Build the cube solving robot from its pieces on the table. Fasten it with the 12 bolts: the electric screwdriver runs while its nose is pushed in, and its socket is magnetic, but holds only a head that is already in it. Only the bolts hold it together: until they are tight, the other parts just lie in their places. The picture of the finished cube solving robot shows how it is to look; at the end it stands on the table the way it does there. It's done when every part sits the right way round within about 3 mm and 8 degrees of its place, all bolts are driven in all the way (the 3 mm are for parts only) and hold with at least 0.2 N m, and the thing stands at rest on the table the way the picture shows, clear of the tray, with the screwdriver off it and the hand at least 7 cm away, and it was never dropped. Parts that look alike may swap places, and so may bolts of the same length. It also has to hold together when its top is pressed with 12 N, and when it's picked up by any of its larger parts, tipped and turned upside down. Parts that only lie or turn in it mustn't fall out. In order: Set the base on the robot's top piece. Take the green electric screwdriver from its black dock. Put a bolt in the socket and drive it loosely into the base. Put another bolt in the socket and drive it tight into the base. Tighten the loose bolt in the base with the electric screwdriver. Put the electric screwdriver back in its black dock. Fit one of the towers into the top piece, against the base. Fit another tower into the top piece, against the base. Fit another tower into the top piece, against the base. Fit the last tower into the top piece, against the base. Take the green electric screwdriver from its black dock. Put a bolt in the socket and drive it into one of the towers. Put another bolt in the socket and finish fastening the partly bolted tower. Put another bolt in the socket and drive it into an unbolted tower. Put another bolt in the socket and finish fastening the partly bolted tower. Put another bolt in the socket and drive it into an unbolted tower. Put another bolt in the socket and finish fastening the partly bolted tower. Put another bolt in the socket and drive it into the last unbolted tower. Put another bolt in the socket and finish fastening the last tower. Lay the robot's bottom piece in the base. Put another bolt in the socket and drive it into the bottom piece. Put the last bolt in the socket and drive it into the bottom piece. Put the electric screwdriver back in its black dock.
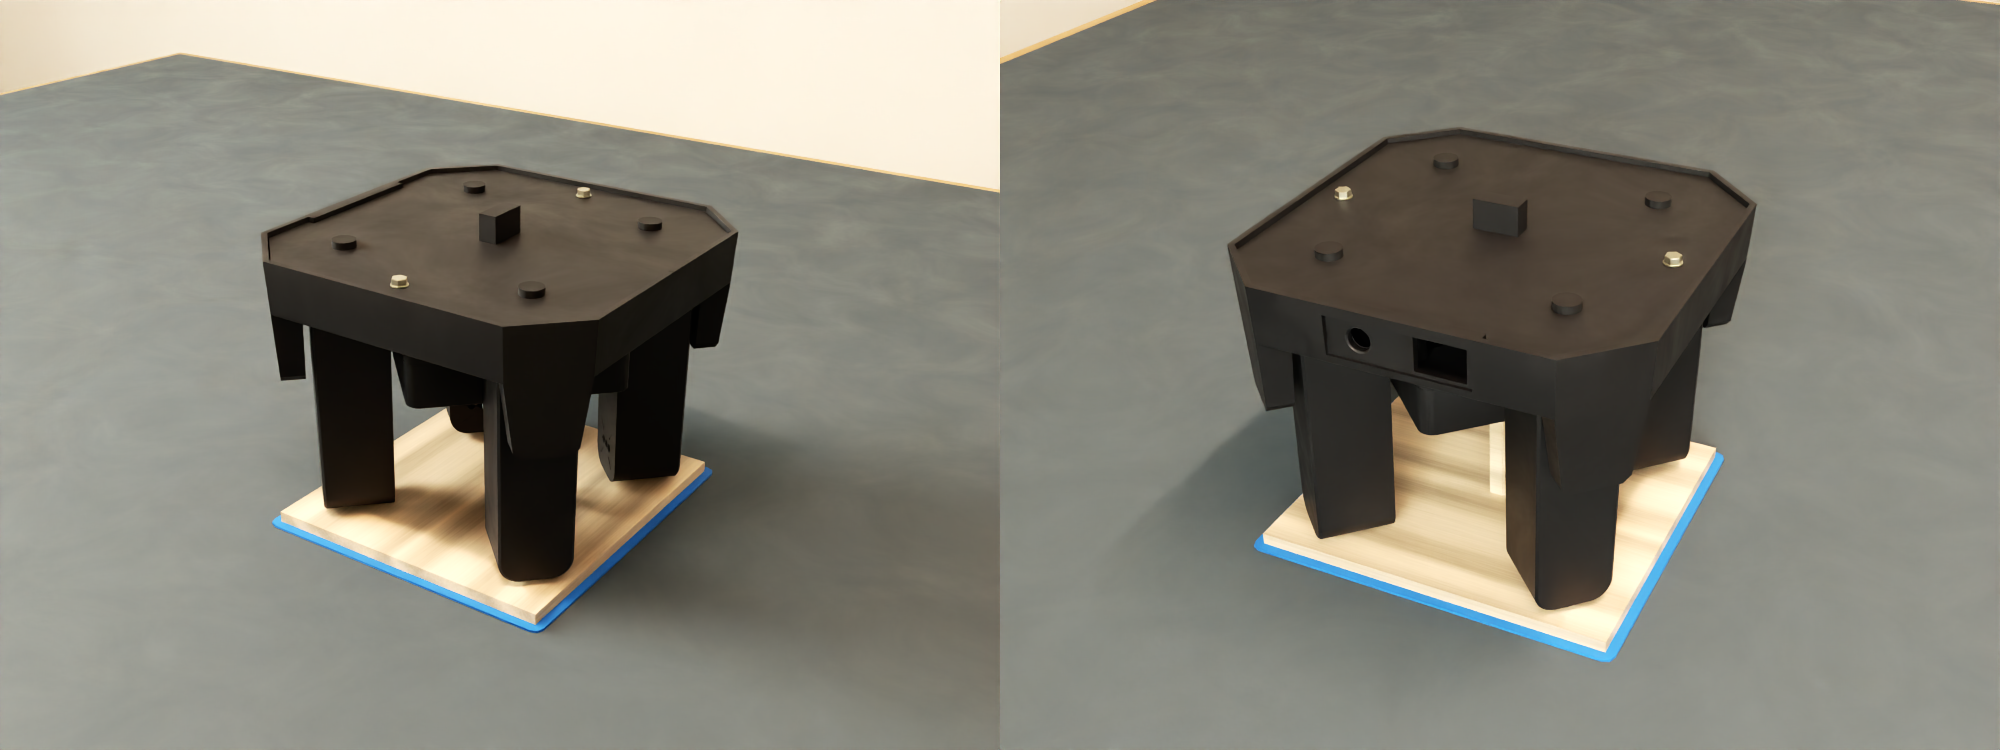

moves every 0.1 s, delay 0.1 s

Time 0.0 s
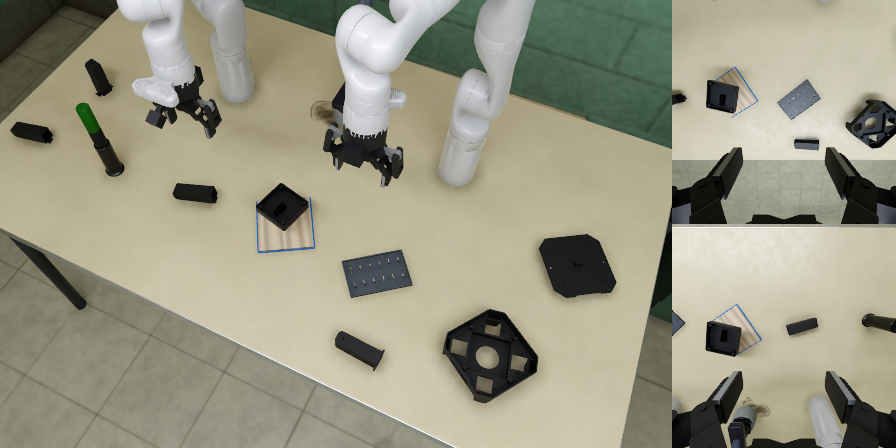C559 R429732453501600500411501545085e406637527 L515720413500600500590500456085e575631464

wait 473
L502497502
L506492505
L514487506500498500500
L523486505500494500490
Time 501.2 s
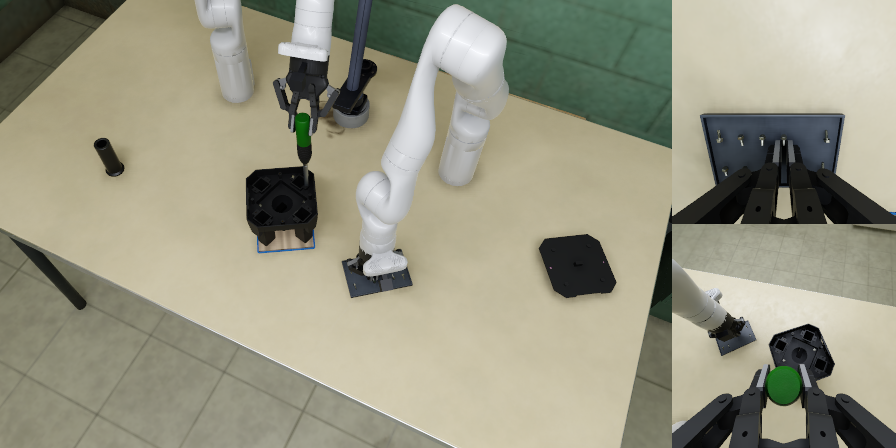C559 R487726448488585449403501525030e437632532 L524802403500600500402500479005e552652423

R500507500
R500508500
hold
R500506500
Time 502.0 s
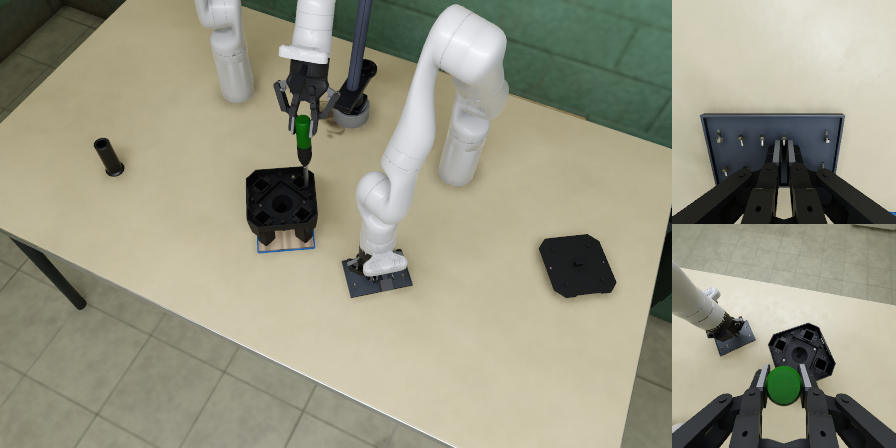C559 R487727448487585449403501525030e437632531 L524802403500600500402500479005e552652423

hold
hold
R500506500
hold
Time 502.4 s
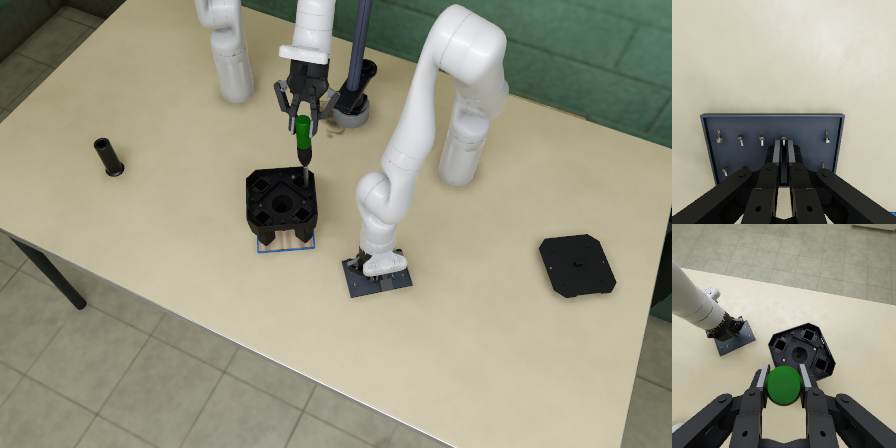C559 R487728448487585449403501525030e437632531 L524802403500600500402500479005e552652423

R500507500
hold
hold
hold
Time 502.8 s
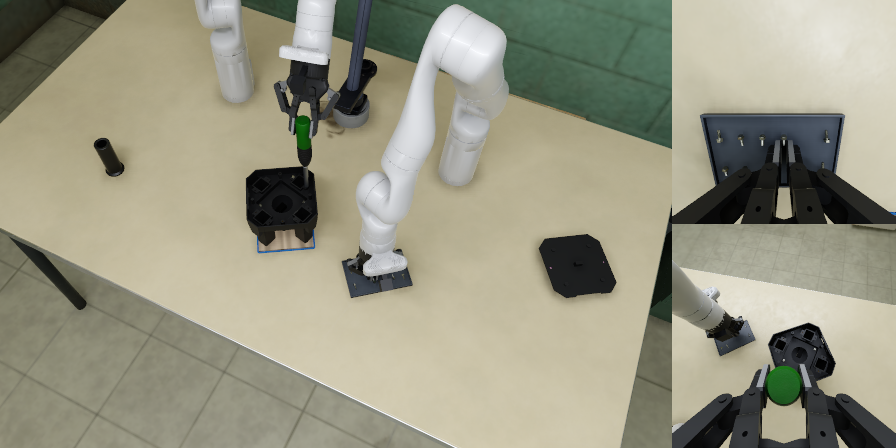C559 R487728448487585449403501525030e437632531 L524802403500600500402500479005e552652423

hold
hold
R500507501
hold
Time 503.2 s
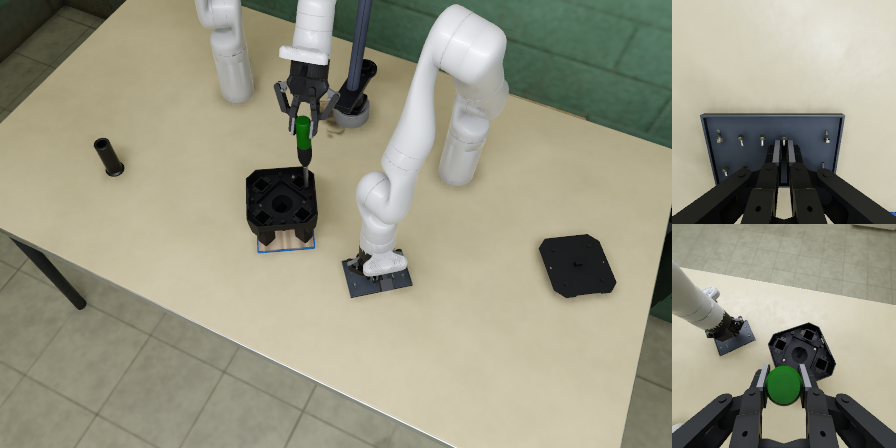C559 R487728448487585449403501525030e437632531 L524802403500600500402500479005e552652423

hold
hold
hold
R500507500
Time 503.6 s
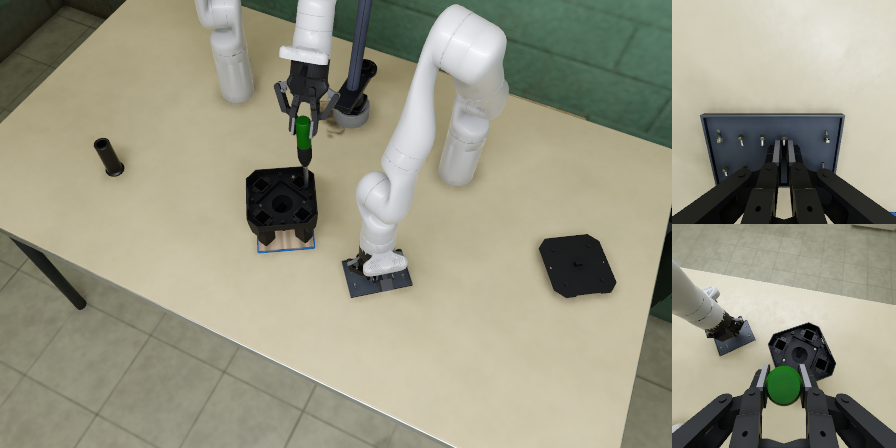C559 R487728448487585449403501525030e437632531 L524802403500600500402500479005e552652423

hold
hold
hold
hold
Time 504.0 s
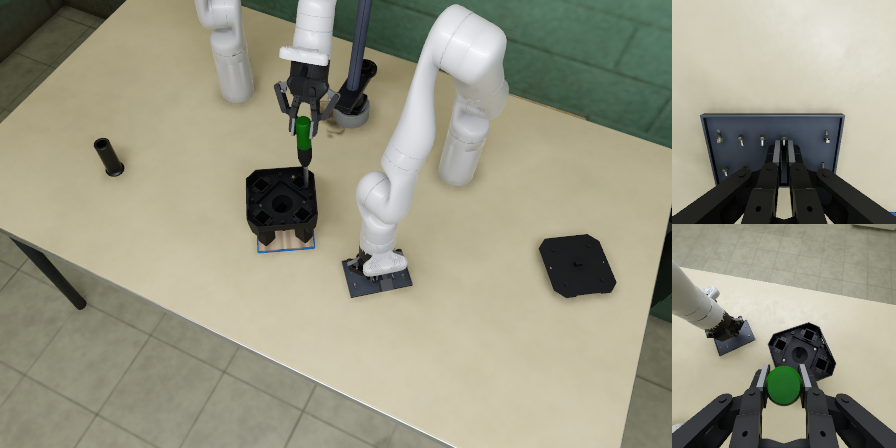C559 R487728448487585449403501525030e437632531 L524802403500600500402500479005e552652423

hold
hold
R500507501
hold
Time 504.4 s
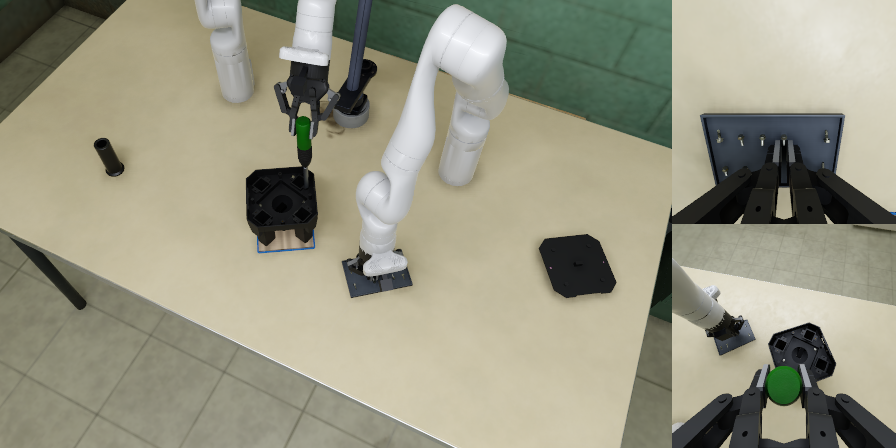C559 R487728448487585449403501525030e437632531 L524802403500600500402500479005e552652423

hold
hold
hold
hold
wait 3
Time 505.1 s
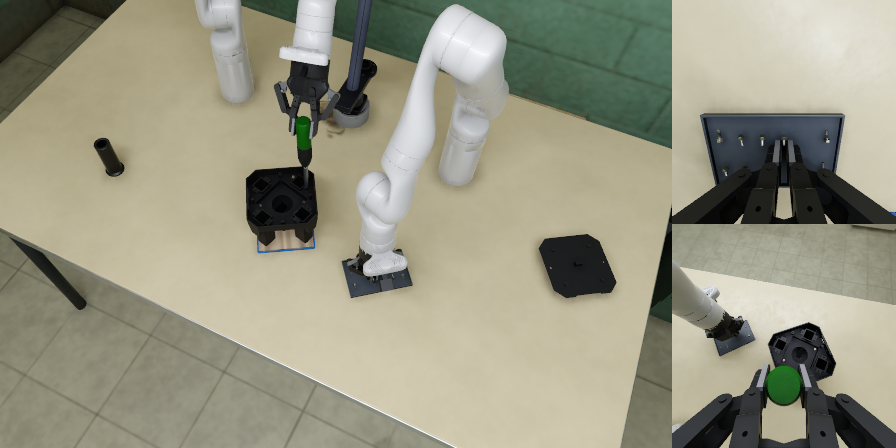C559 R487728448487585449403501525030e437632531 L524802403500600500402500479005e552652423

hold
hold
hold
hold
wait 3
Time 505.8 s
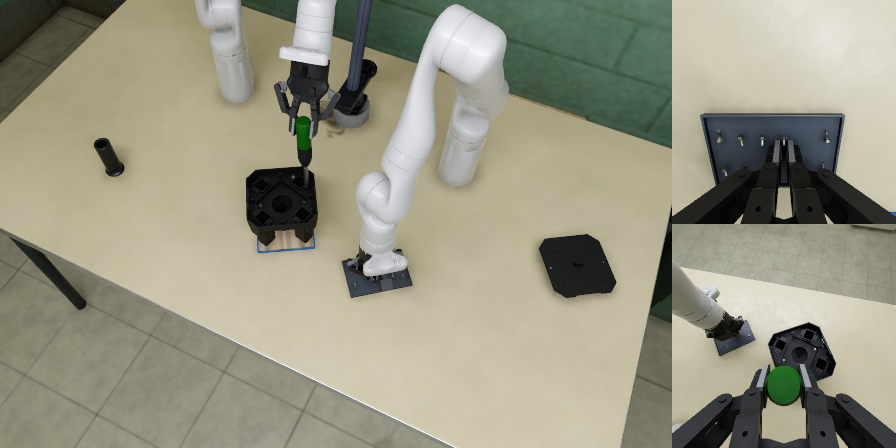C559 R487728448487585449403501525030e437632531 L524802403500600500402500479005e552652423

R500506500
R500504500 L500501500
R500502500 L500501500500500500494
R500501501
R500498501
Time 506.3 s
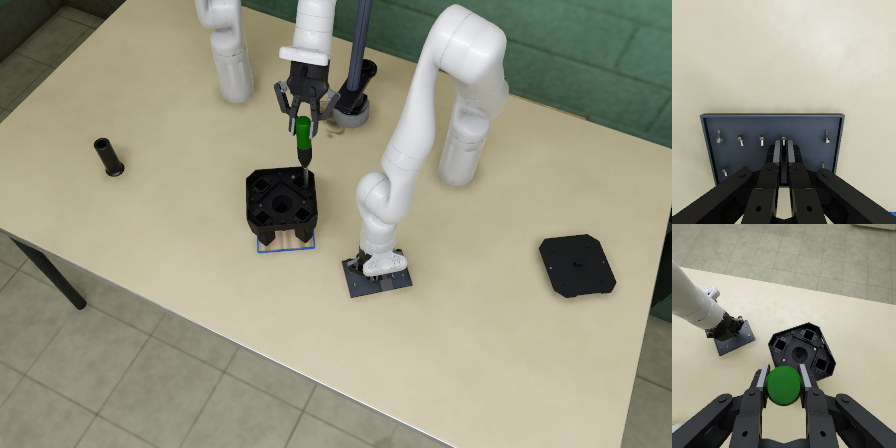C559 R487728448487585449403501525030e437632531 L524802403500600500402500480005e552652423

R500494500
R500492500
hold
hold
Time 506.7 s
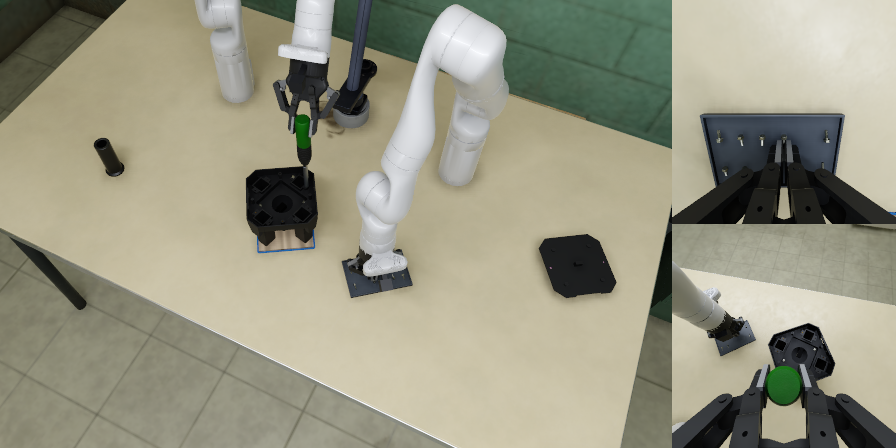C559 R487725448488586450403502525030e436632532 L524802403500600500402500479002e552652423

hold
hold
hold
hold
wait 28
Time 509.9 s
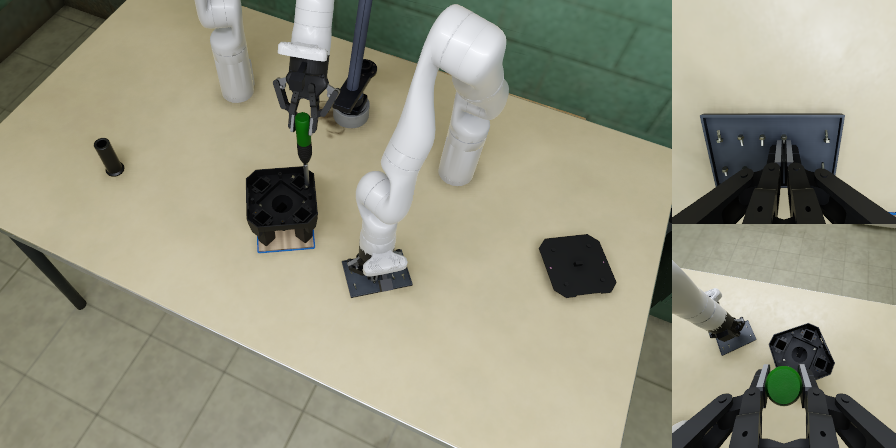C559 R487725448488585450403501525030e437632532 L524802403500600500402500480002e552652423

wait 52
R500498500
R500494499 L500498500
R502489496 L500494500
R504483489 L499488500500502501500
R507479480 L498485500501504502500
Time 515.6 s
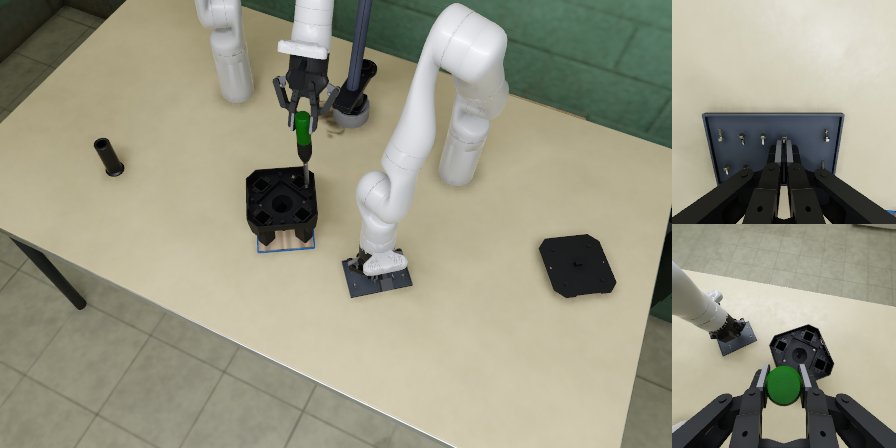C559 R487722446488585449403501525030e437632531 L524801403500600500402500480002e553650424

R511478466500501500500 L497483500502507504500
R514481456 L497484500503511507500
R515490449499502501500 L497489501503514509500e539499487
R517498449 L496493502503517511500
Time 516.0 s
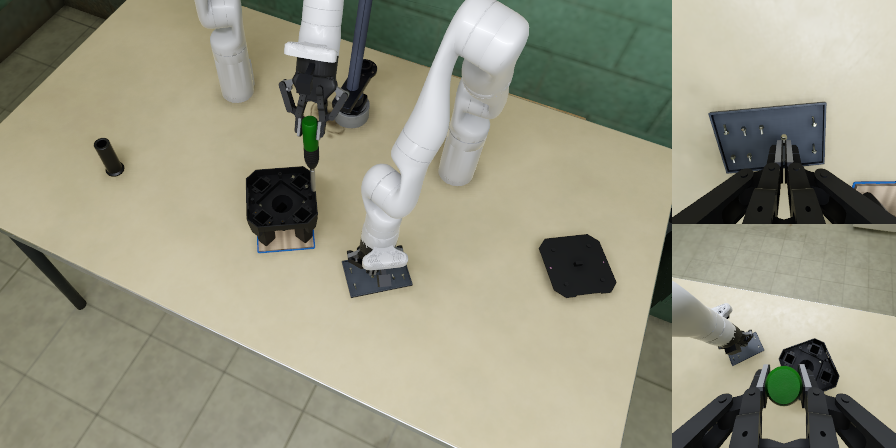C559 R492714431487586450404501526030e441637515 L523794403493600503400493493002e566647423

R515506455499501500500 L496495502504519512500
R511509465 L496495501503519513500e548513476
R508509478 L495496501502519514500
R506507489 L495496502501520514500
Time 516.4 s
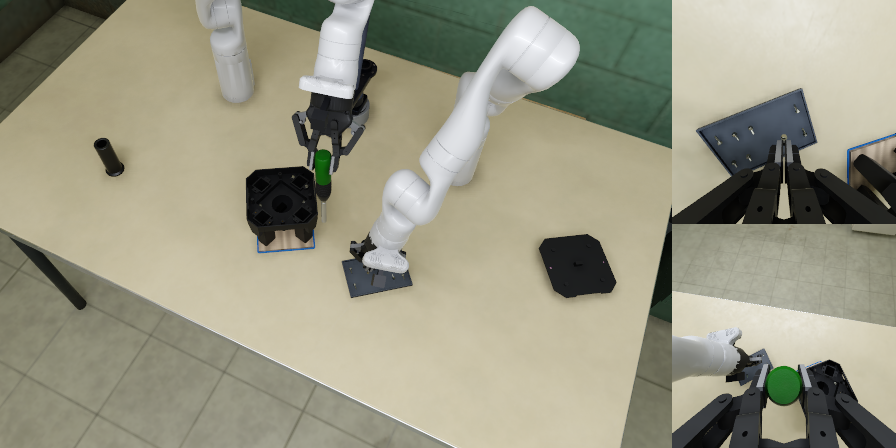C559 R498717413486586450404501528030e448644501 L522791404478597510405477520002e584652414

R502503495 L495495502500521515500
L494494502500521517500
L494494502499521518500
L494494502497521519500
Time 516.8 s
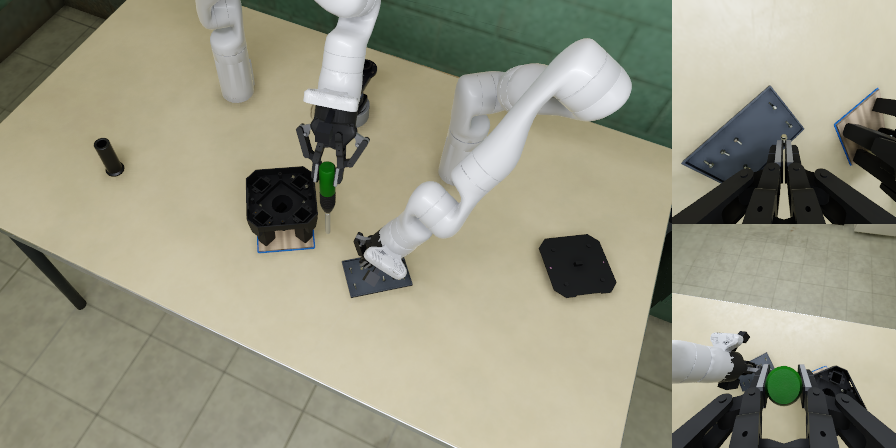C559 R499719411487585449404501528030e448645500 L519789404462591519423458547002e605662406

L493494502496521520500
L492494502495521521500
L492494502493521522500
L493494503492520523500e550565486
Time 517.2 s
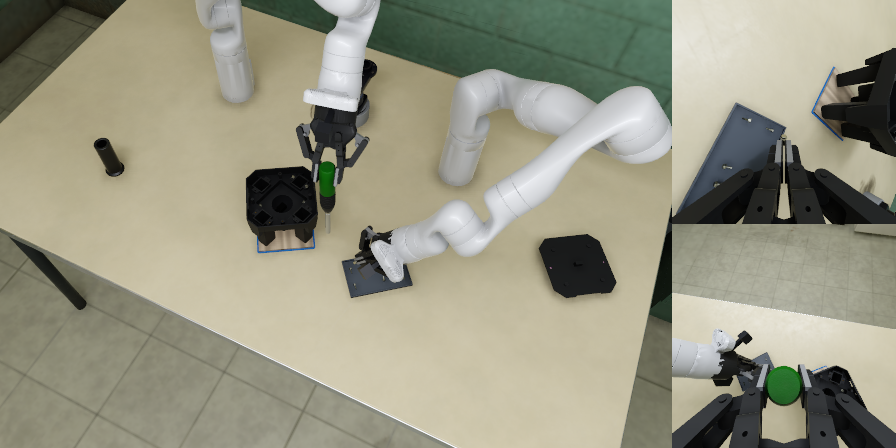C559 R499718411487585449404501528030e448645500 L517786405444579527457445571002e626682399

L493494503491519523500
L492495503491517523500
L492495503490516523500
L493494503489515524500
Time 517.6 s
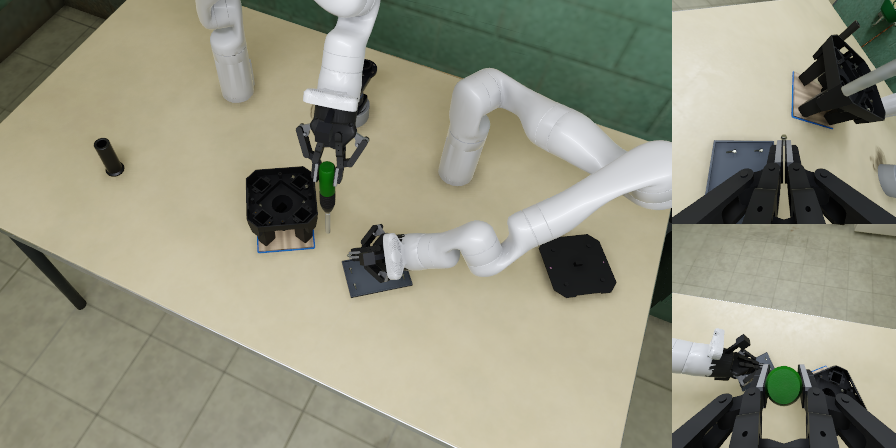C559 R499718411487585449404501528030e448645500 L513783406429561535497448586002e643711395

L493493503487514524500
L492493503487513524500
L491494503487511524500
L491494503487509524500
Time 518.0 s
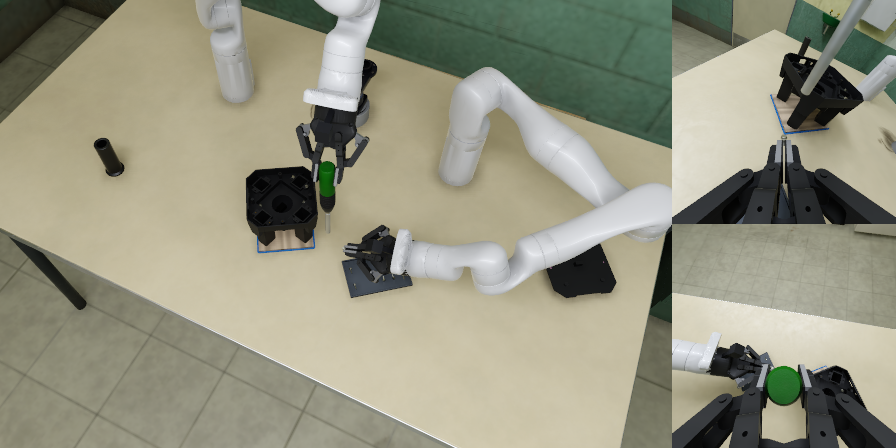C559 R499718411487585449404501528030e448645500 L510780408418541540530471591002e651742398

L489492505488507521500
L487490506491506516500
L487491506494503510500
L488492505497502505500e491513497
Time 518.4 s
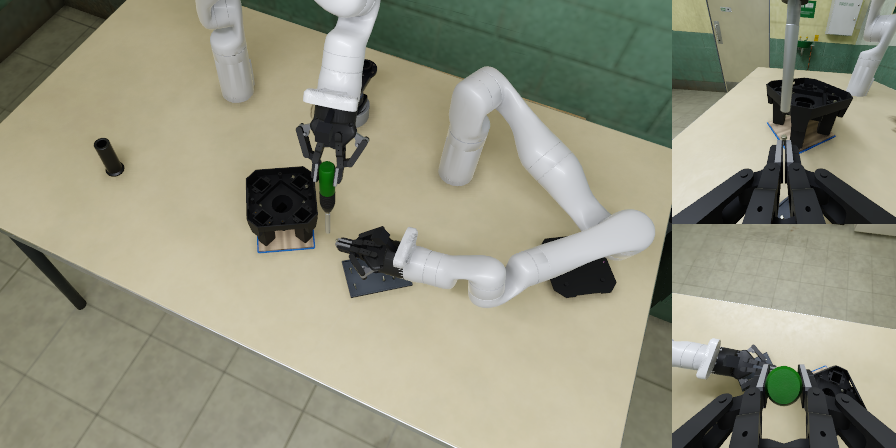C559 R499718411487585449404501528030e448645500 L505777409413524543544497590002e648761400

L491494504
L495497502
L498498502
hold
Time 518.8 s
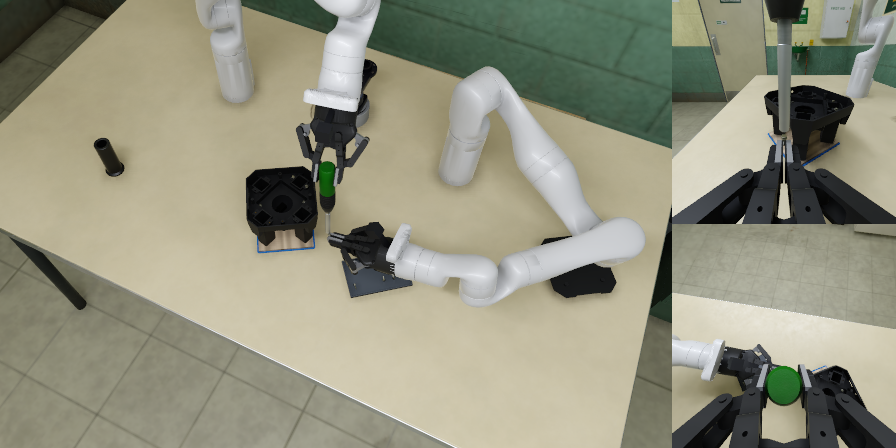C559 R499718411487585449404501528030e448645500 L502775411413523544545499589002e646762398

hold
hold
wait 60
L499499500
hold
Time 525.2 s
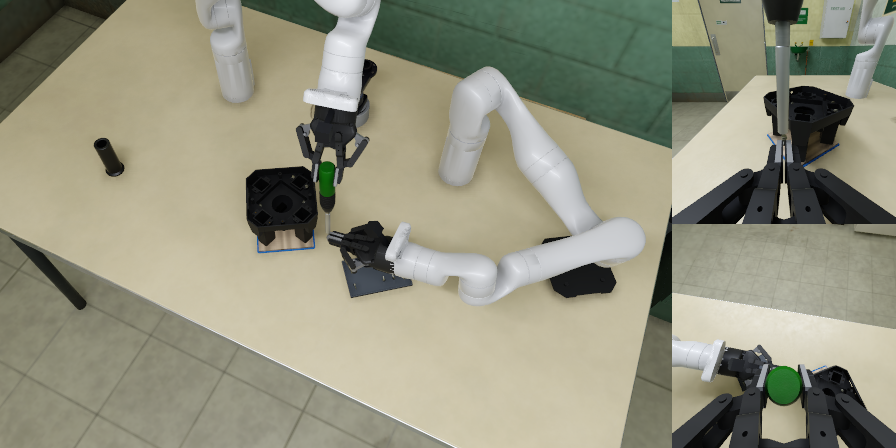C559 R499718411487585449404501528030e448645500 L502775411413523544545499589002e646761398

L499498500
L499497500
L499497500
L500497500
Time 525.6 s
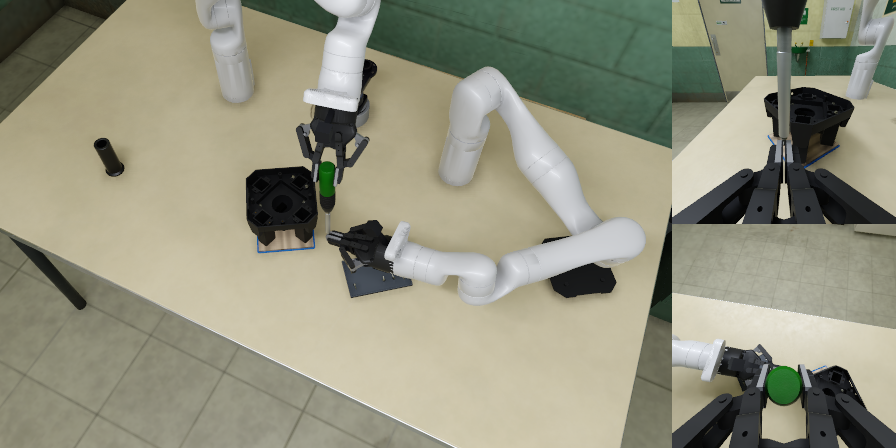C559 R499718411487585449404501528030e448645500 L502774411413523544545499589002e646760398

hold
L501498499
hold
L500499499
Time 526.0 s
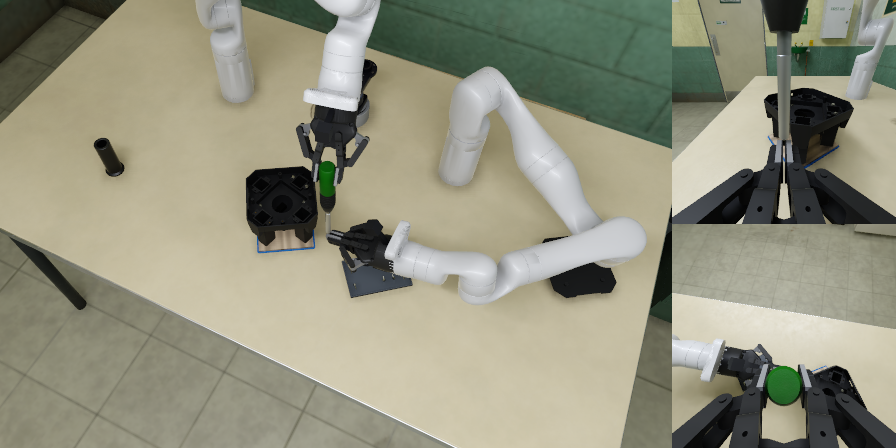C559 R499718411487585449404501528030e448645500 L502773411413523544545499589002e646760398

hold
hold
hold
hold
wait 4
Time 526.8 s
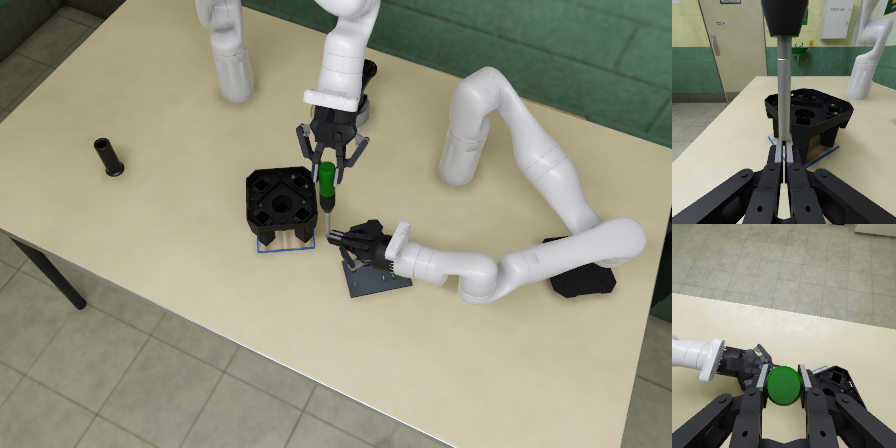C559 R499718411487585449404501528030e448645500 L502773411413523544545499589002e646760398

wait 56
L500500500500500500514
L500501500500500500504
hold
R500499500
hold
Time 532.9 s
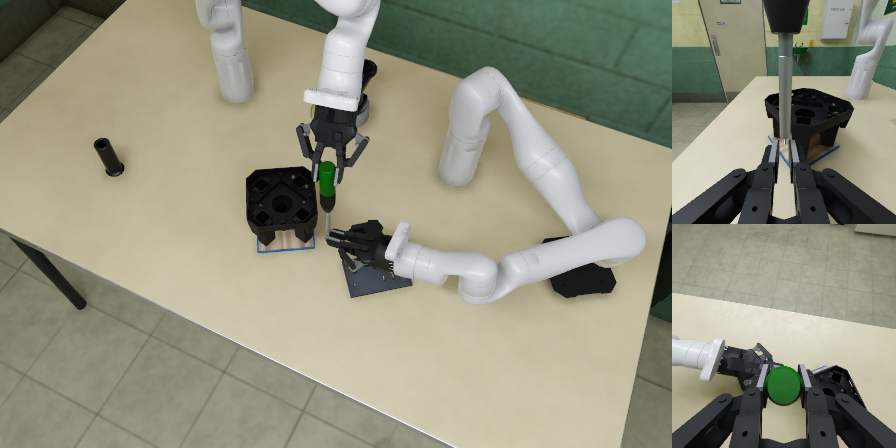C559 R499718411487585449404501528030e448645500 L502773411413523544545499589010e646760398

L501500500
L504500499
L509501496500499499500
L514502493502499497500
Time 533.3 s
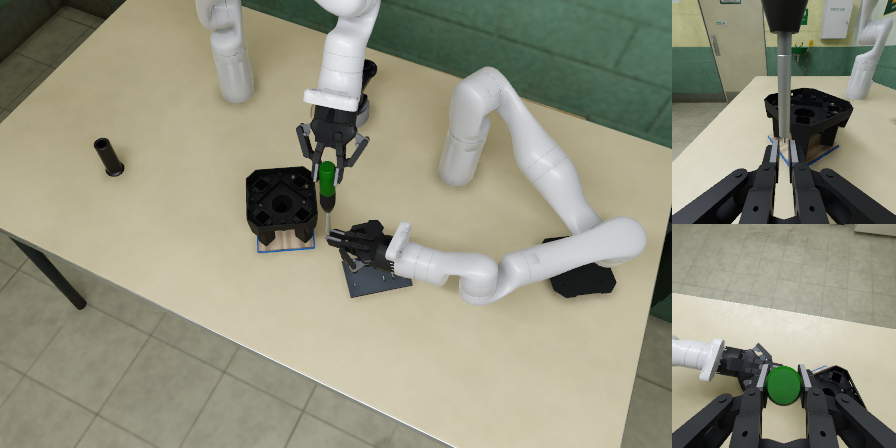C559 R499718411487585449404501528030e448645500 L503773410413523544545499589010e648760399

R498496502 L517504492505498492500
R495492504 L518505492508495486500
R489486509 L516505494510493481500
R481483515 L513505496512492477500
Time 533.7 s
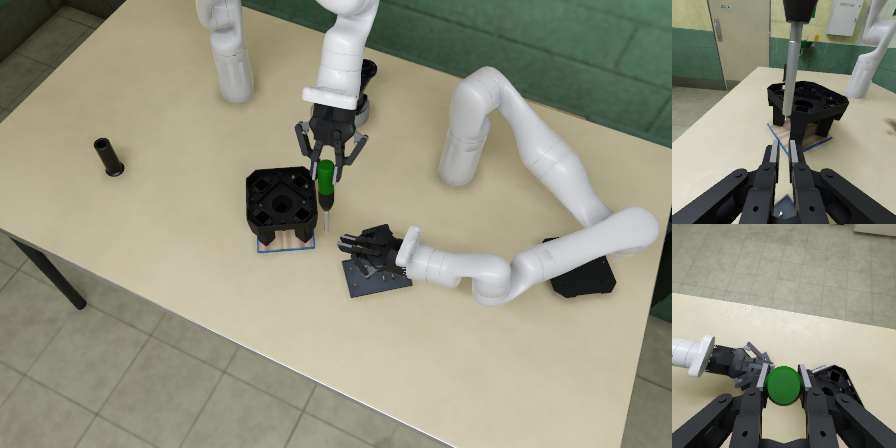C559 R497716413487585449404501528030e446643503 L510775407415532542539485591010e652745400

R473483522 L511506498512491476500
R466487529500499500500 L510506499512489475500
R460491534 L510507497512486475500
R456494537501499500500 L509507498511485475500
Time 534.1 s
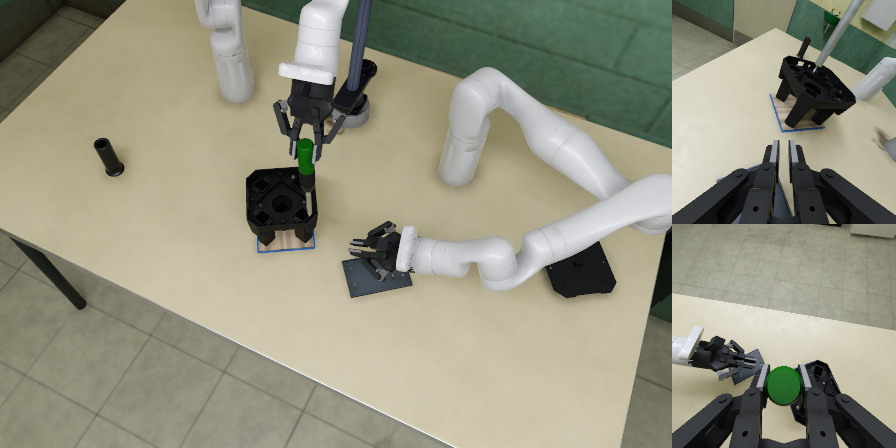C559 R484710423487585449404501527030e436635520 L515777406424554537514457589010e647713398

R457500537501499500500 L509508498510484476500
R458508535 L509507498509483476500
R462515532 L510507498508481476500
R467520526 L509507499507480477500
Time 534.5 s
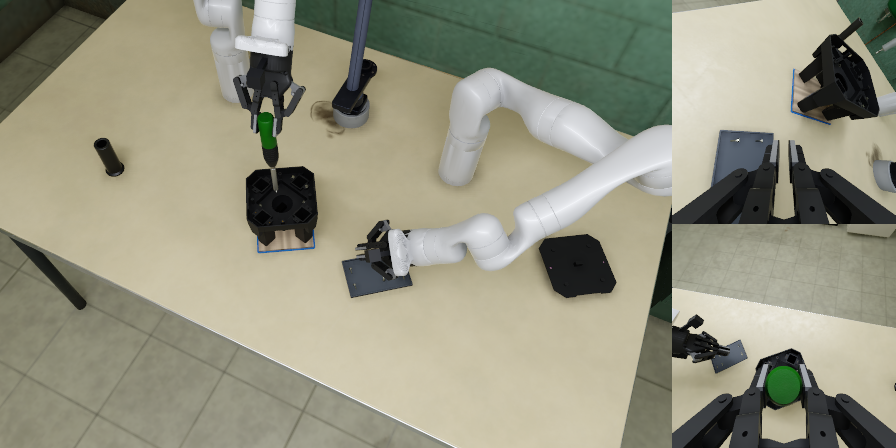C559 R466712438488585449403501526030e433630546 L519781405439574530474446580010e632683401

R476521519501499500500 L509508499506480478500
R485519511 L509508499504480479500
R494513505500500500500 L509507498503479481500e451457519
R497508502 L508507499502479482500
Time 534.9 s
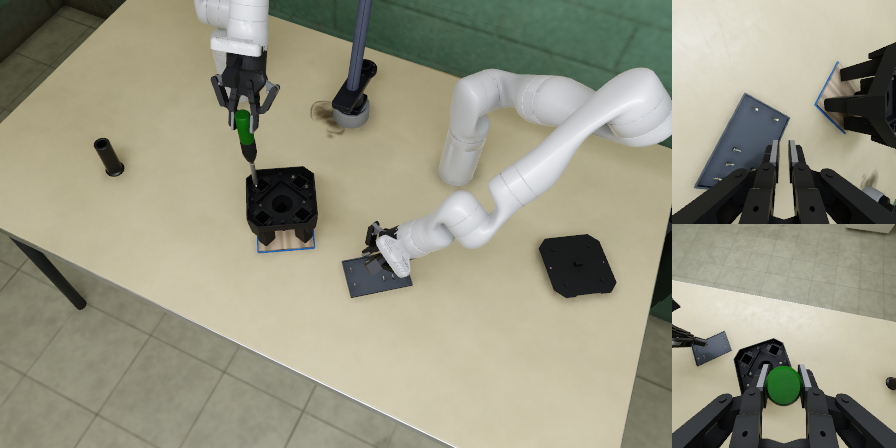C559 R457721445488585449403502525030e434630554 L523784405457588521436454561010e611662409

R500503500 L508507499501479482503
R500501499 L507506500500480483503e441469525
L507506499498481484503
L506505499497481486495e443479527
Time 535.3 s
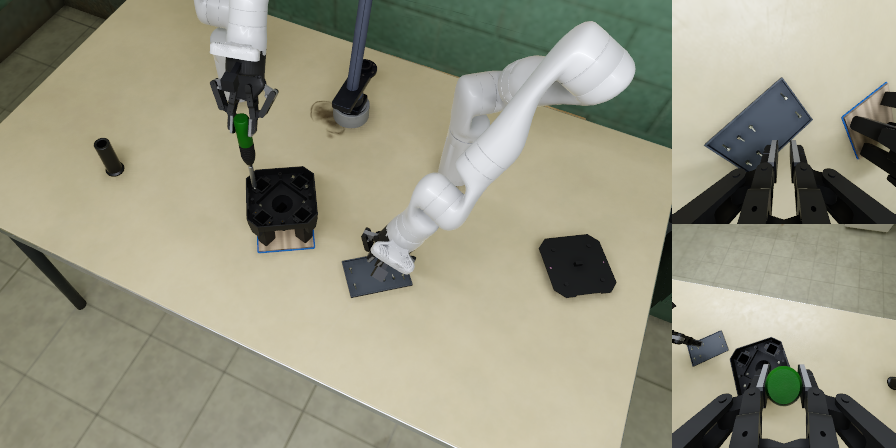C559 R457723445488585449403501525030e434630553 L526787404475596512411472536013e588649418

L506506499497481487500
L505507499497482487500e449490523
L506509500497484488500e451495520
L505512499496487491500
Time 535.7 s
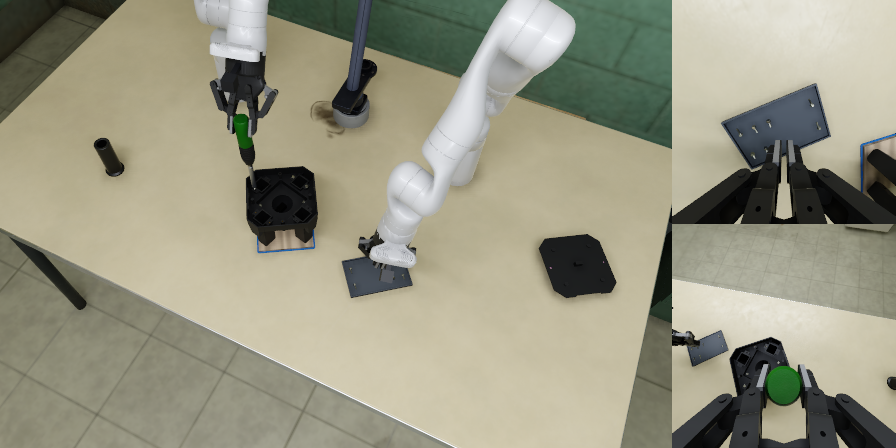C559 R457723445488585449403501525030e434630553 L528790404491600504401491510005e567645427

L506515500497491493500
L505517501498495495500
L503515501499497497500
L501510501
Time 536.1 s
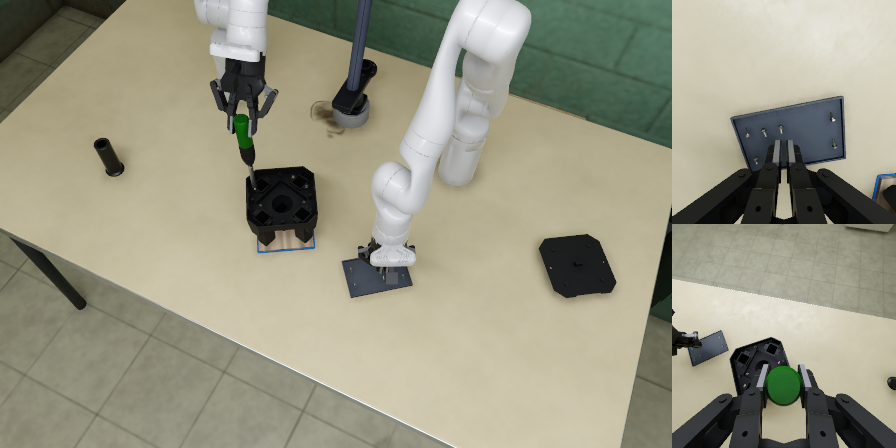C559 R457723445488585449403501525030e434630553 L530797404500600500400500497005e558647426

L501506500
hold
L500502500
hold
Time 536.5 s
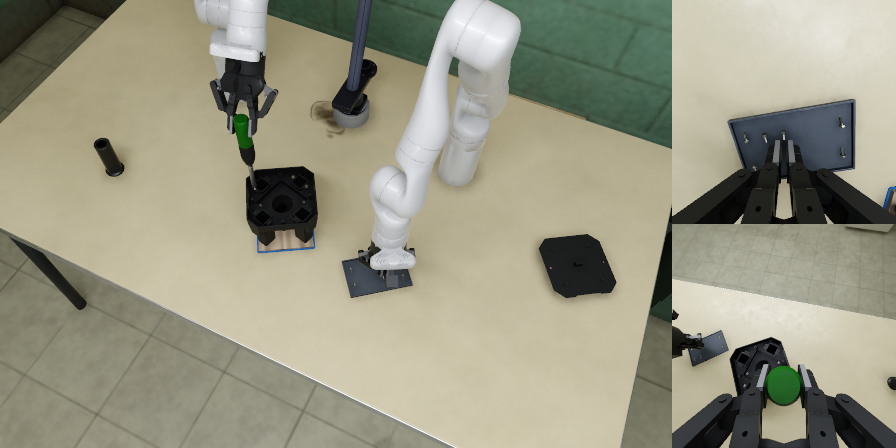C559 R457723445488585449403501525030e434630553 L531799404500600500400500497005e557648426

hold
hold
hold
hold
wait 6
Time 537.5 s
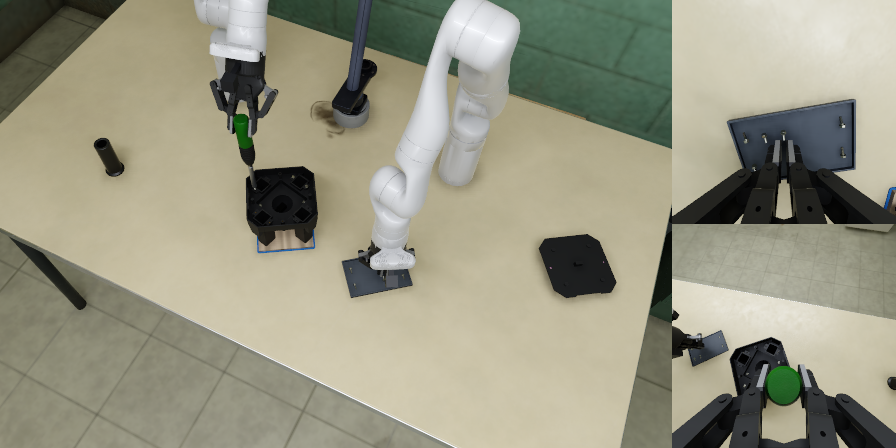C559 R457723445488585449403501525030e434630553 L531799404500600500400500497005e556648425

hold
hold
hold
hold
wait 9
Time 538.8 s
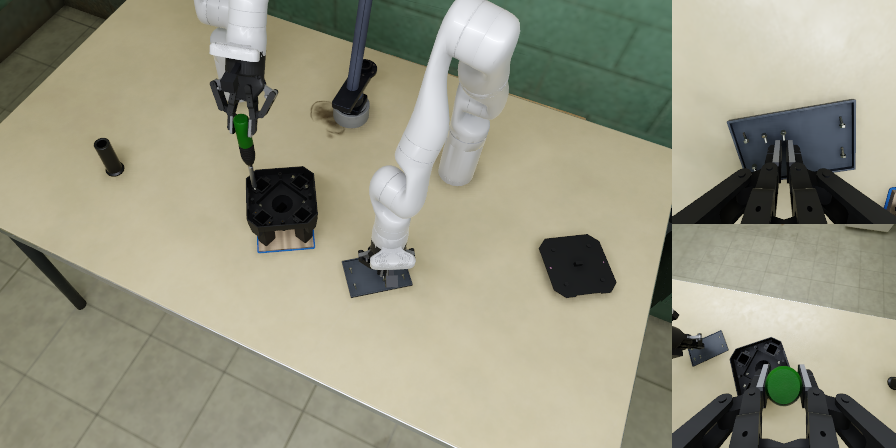C559 R457723445488585449403501525030e434630553 L531799404500600500400500497005e556648425

hold
hold
hold
hold
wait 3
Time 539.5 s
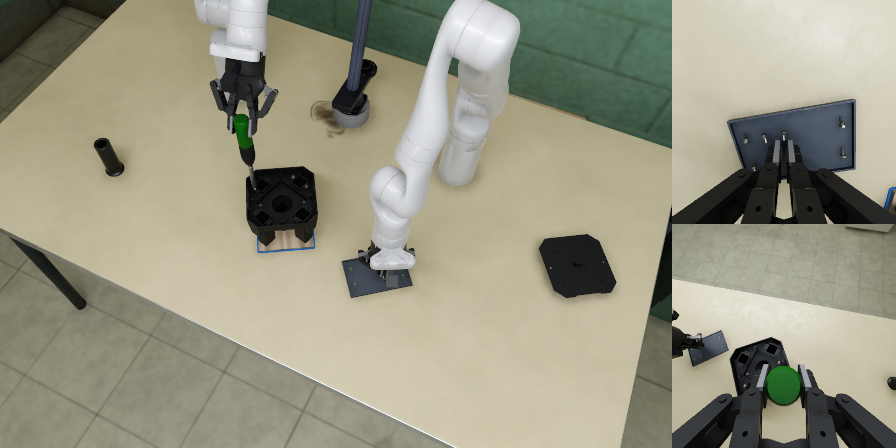C559 R457723445488585449403501525030e434630553 L531799404500600500400500497005e556648425

hold
hold
hold
hold
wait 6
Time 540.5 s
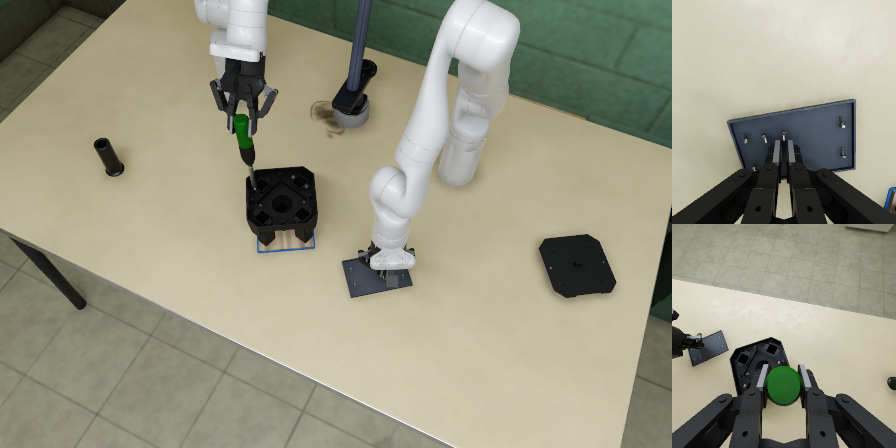C559 R457723445488585449403501525030e434630553 L531799404500600500400500497005e556648425

hold
hold
hold
hold
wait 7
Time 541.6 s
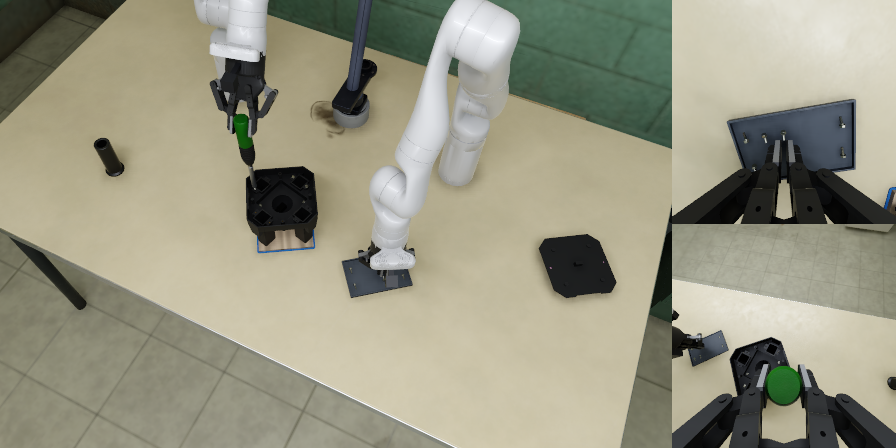C559 R457723445488585449403501525030e434630553 L531799404500600500400500497005e556648425

hold
hold
hold
hold
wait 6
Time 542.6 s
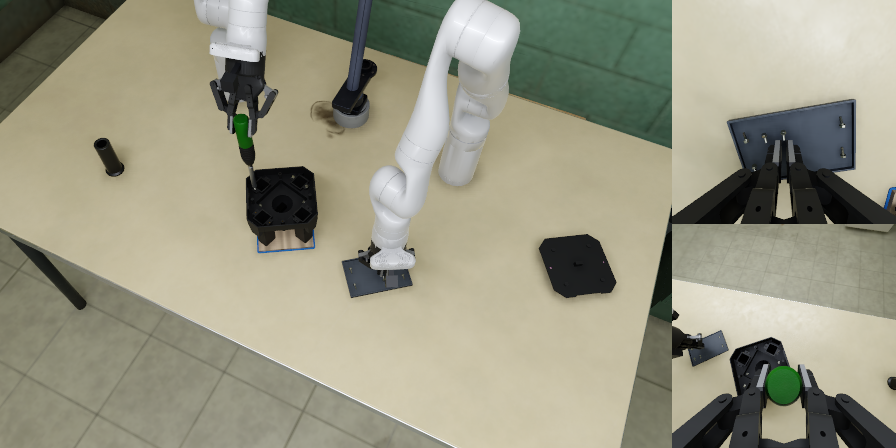C559 R457723445488585449403501525030e434630553 L531799404500600500400500497005e556648425

hold
hold
hold
hold
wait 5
